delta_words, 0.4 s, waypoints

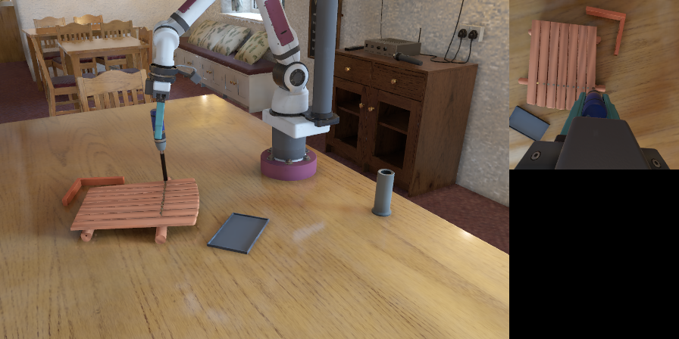R -256 375 1090, -17 99 -3, -14 0 99, 30. Camera 550, -1 41 91, 100 1 0

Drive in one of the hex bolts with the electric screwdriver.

R down 3 away 1 tipaway 0 close 10
